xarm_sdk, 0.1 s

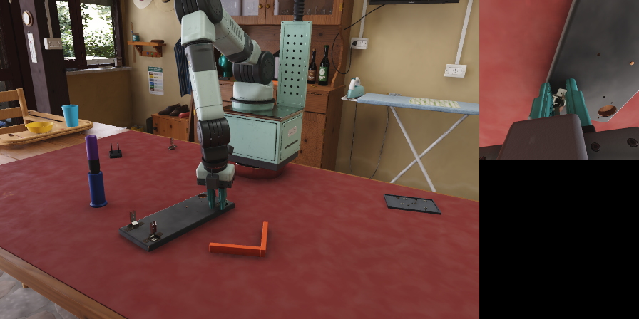R 372 67 792, -18 -6 -98, 33 -94 -1, 19. Camera 1125 572 1240, -82 -47 -33, -51 86 2
arm.set_servo_cartesian([372.1, 67.2, 791.5, -179.7, 10.7, 19.3])
arm.set_gripper_position(176)

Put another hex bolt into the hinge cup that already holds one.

arm.set_servo_cartesian([373.0, 64.7, 789.6, -179.8, 10.7, 19.0])
arm.set_gripper_position(190)
